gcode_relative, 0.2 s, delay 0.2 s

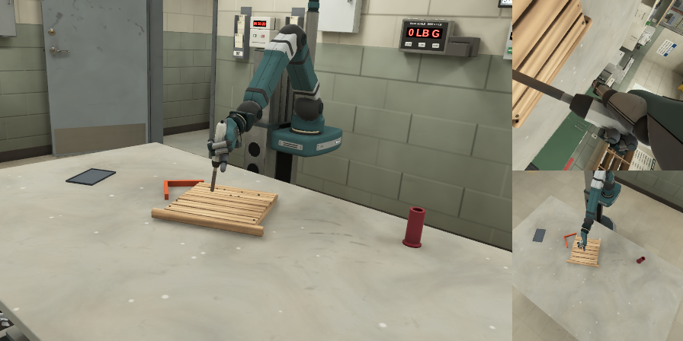R 144 -713 179, -47 -83 -30, 88 -47 -8, 0, tips 65 96 79, 21 32 68, 4 34 61. Base. Camera 977 -1580 501, -57 77 -29, 79 60 6

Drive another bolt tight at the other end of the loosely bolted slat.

G91 G1 X7.1 Y25.1 Z-4.0 A-0.9 B-3.3 C-0.1 S0.0
